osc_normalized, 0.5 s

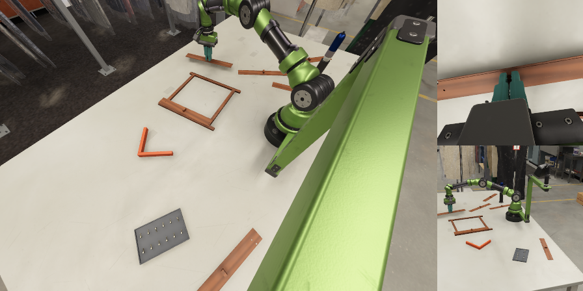R 561 -190 38, -1 1 -100, -97 -25 0, 7. Camera 19 448 528, 28 -38 -88, -80 -59 0

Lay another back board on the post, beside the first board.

[-0.210, 0.509, 0.119, 0.009, 0.002, -0.058, 1.00]
